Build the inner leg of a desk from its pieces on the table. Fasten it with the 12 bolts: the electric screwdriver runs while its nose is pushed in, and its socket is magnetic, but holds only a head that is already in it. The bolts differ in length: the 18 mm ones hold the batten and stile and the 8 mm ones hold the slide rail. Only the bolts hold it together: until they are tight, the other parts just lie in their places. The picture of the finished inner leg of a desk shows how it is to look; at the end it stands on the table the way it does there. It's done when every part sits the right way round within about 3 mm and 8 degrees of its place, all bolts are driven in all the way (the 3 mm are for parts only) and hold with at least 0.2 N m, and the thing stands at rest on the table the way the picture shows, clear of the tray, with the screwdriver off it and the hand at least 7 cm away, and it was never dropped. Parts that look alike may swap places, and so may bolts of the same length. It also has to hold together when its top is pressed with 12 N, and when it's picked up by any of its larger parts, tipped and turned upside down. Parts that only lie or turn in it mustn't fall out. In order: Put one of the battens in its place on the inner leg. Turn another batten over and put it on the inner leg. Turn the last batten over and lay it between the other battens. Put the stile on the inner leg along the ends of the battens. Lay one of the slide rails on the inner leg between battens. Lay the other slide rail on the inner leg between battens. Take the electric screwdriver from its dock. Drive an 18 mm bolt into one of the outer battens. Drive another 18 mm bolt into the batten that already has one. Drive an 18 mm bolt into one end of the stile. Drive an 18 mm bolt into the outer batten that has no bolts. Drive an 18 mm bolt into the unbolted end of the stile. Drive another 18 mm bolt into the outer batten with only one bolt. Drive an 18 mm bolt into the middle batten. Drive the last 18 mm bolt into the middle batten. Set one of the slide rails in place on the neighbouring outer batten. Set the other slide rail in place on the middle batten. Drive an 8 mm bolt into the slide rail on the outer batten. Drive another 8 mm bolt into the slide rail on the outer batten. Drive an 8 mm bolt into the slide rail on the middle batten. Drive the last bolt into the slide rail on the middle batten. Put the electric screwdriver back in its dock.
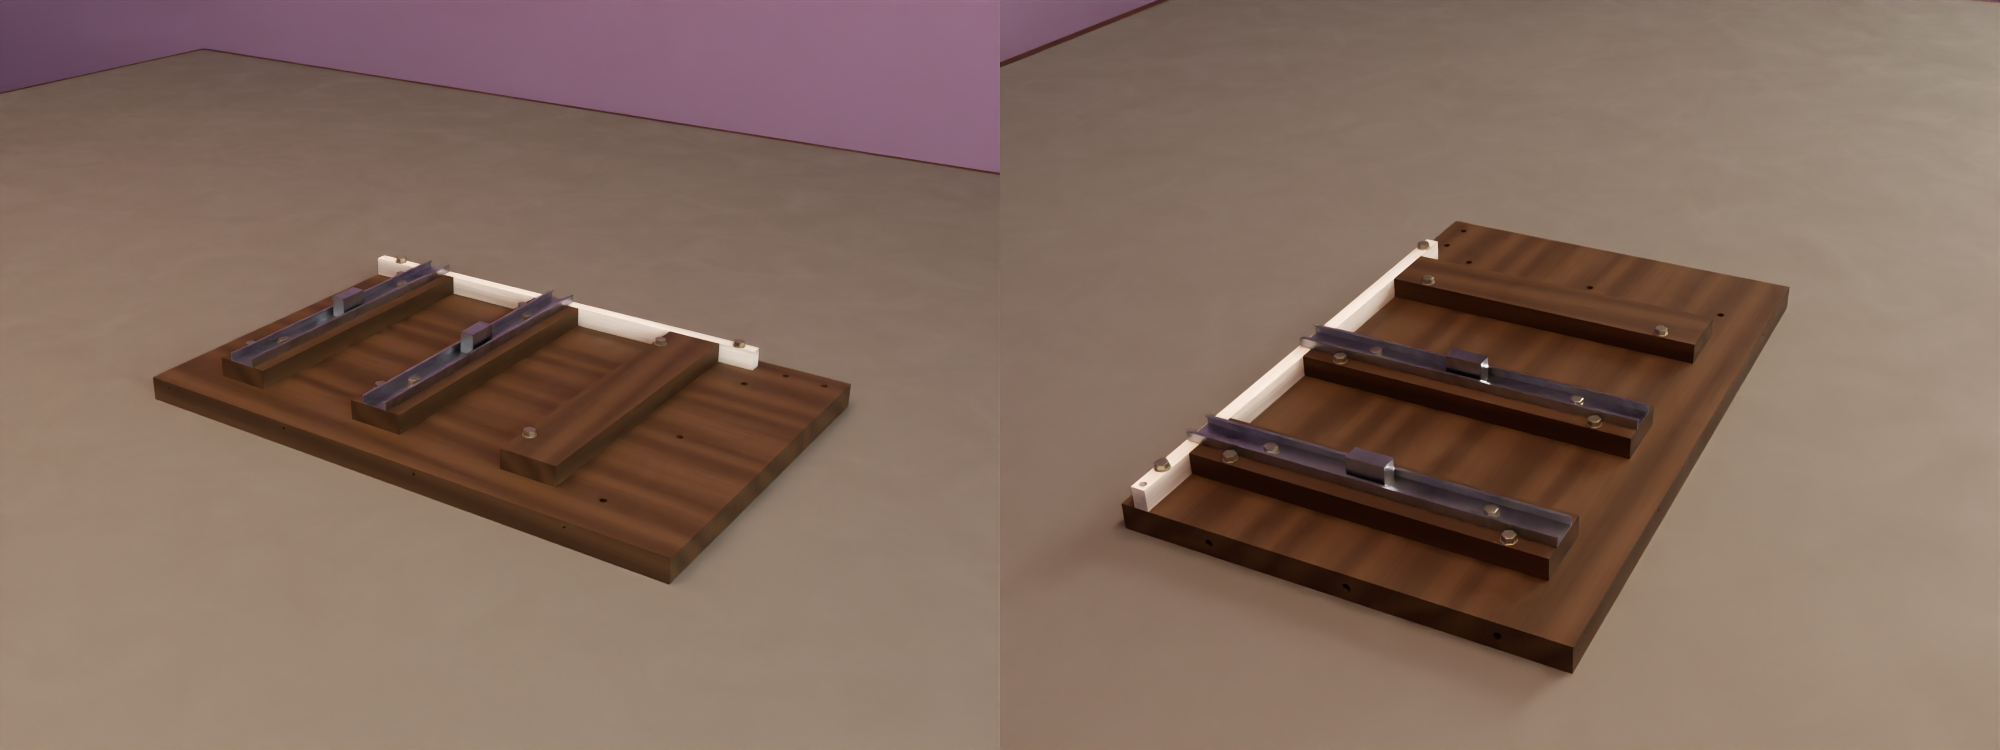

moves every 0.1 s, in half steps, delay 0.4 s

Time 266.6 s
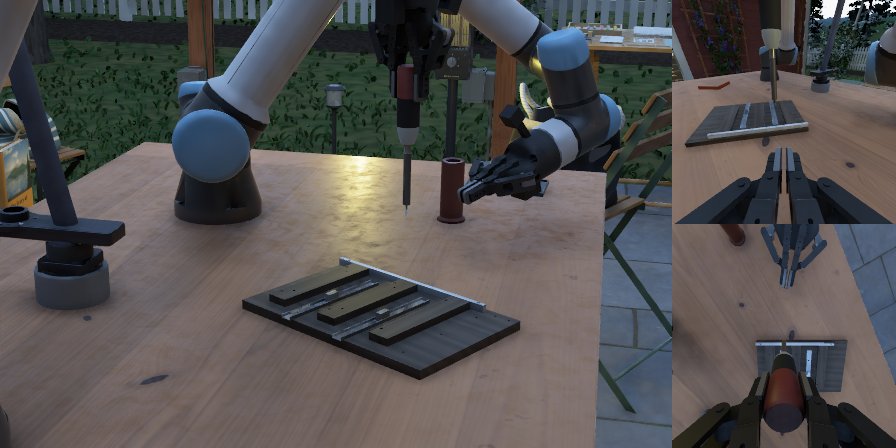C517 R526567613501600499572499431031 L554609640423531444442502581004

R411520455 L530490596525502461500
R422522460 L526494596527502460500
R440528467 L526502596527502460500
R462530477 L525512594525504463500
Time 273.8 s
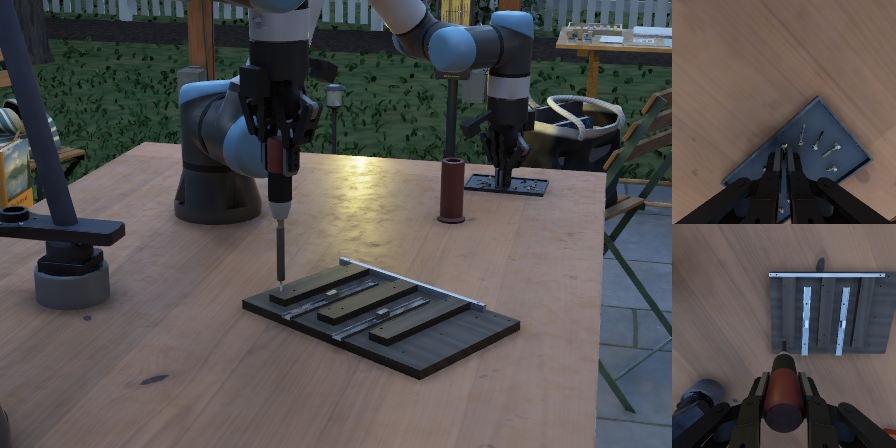C517 R486585591500600500572500431031 L582632733499600500451500587004

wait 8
L500500500500500500495
R500500500
R500504500
R500508500
R500512500
R500514500
R499514498
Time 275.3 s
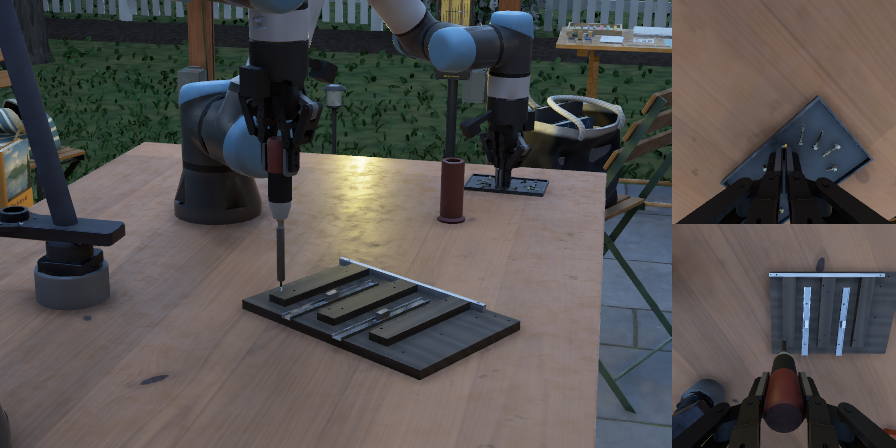C517 R486586591500600500572500431031 L582632733499600500451500587002

R499514498
R499514498 L501496502
R500512500 L499486503
L498470501
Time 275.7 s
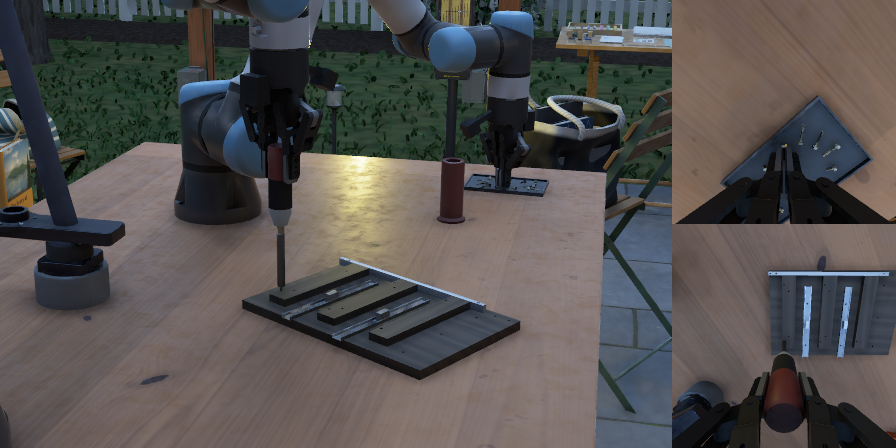C517 R486588591500600500572500431031 L582632733499600500451500587002

L499458494
R499512498 L499450483499500503500
L496458460499502507500
L493474433497504512500
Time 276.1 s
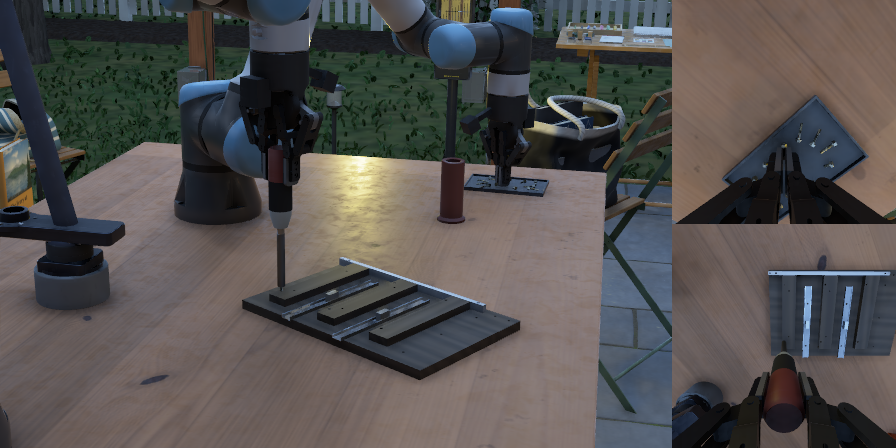C517 R486589591500600500572500431031 L582630733500600500451500587002

R497510499500500500500 L492488410496504517500
L494494400494504518500
L495496396494506518500
R500510500 L493496397492506517500
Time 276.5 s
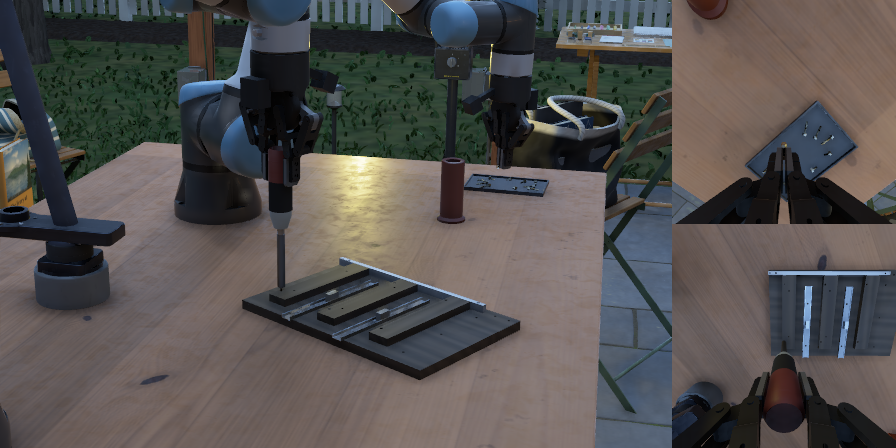C517 R486589591500600500572500431031 L581620727497600499452499588002

L492496395492504517500
R500510500 L491496388493504518500
L490498391493504518500
R499512498 L488498392492504517500
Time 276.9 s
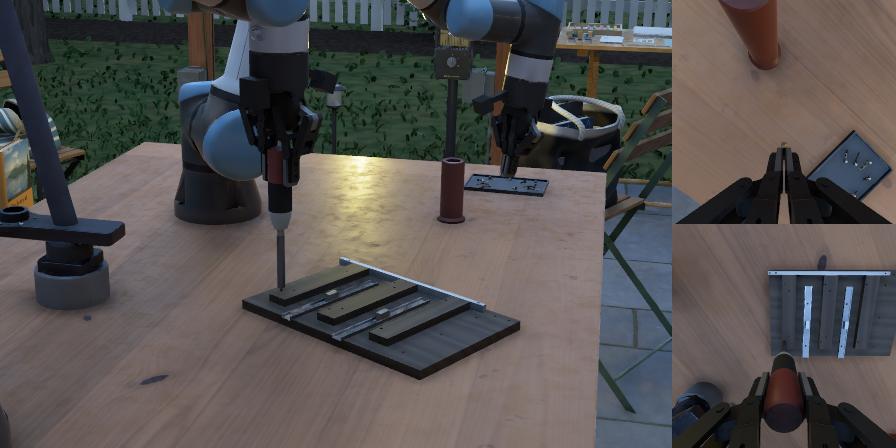C517 R486589591500600500572500431031 L580619706484599497455495589002

L489496394492504517500
L492496399493504518500
L487494399491504519500
L479492400492504517500
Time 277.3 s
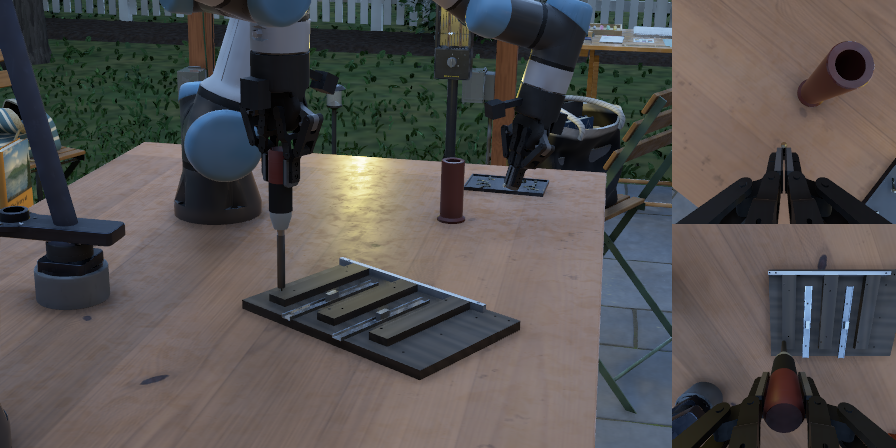C517 R486589591500600500572500431031 L578618682471596493459494591002

L465492402491504515500
R497512499 L449496411492504517500
L442496416492502517500
L440494417491502515500
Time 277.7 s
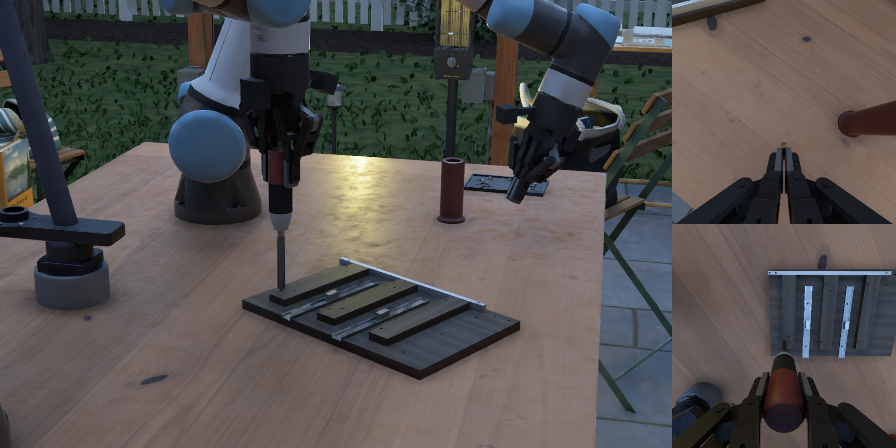C517 R486589591500600500572500431031 L575616660459591490463494593002

R500512500 L438494416491502515500
L438494416492504517500
L436496416492504517500
L434496417491502515500
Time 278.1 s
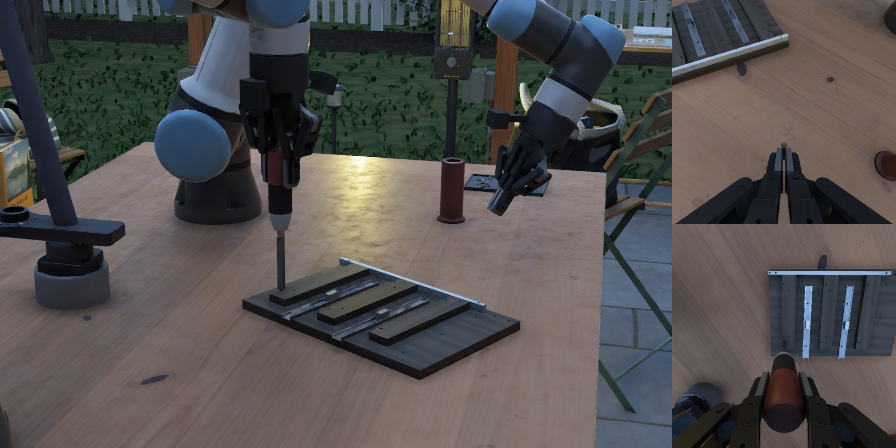C517 R486589591500600500572500431031 L564615640449585487466494594002

L433496415491502515500
L435494415491502515500
L434494413492502517500
L439496413491502515500
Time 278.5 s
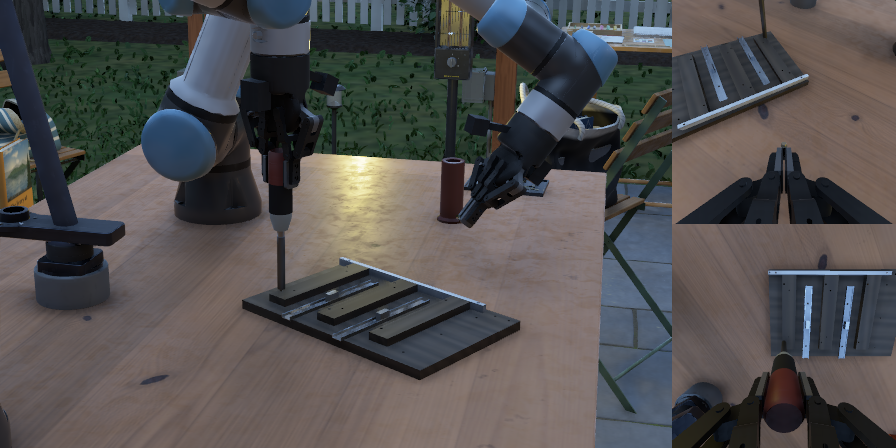C517 R486590591500600500572500431031 L550614622440578484470496595002

R498510501 L444502424491502515500
L448510440494500511500
R500510500 L456522458495500509500
L466532477
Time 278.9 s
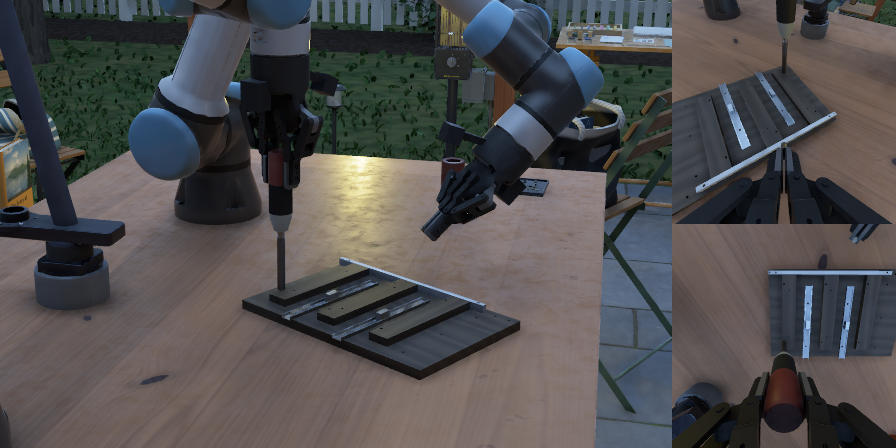C517 R486590591500600500572500431031 L536613603431570482472497596002

R500510500 L470538491
R497510499 L472538495
L478534494
L487526495
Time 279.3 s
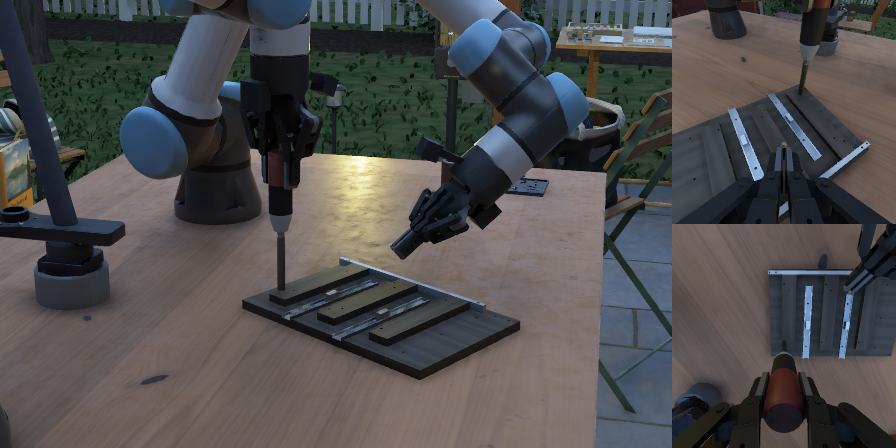C517 R486590591500600500572500431031 L526615591426564481474499596002

R500510500 L495520498
R500512500 L500514500
L502510499
hold
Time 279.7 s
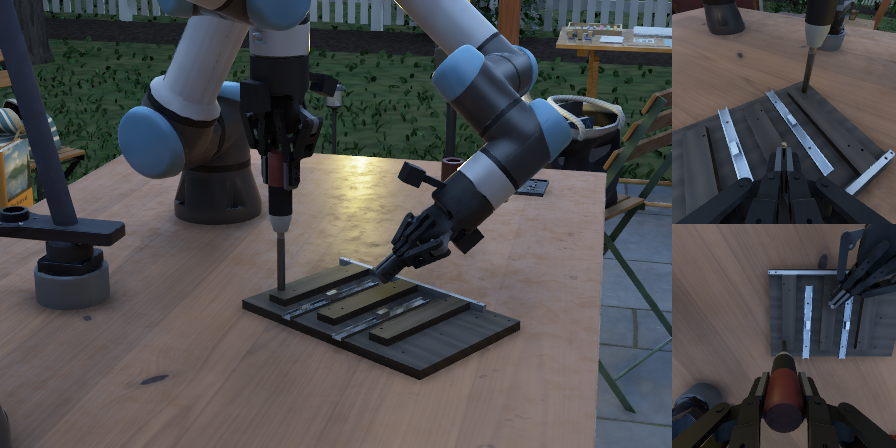C517 R486590591500600500572500431031 L520623590426564480473499596002

L500504500
hold
hold
hold
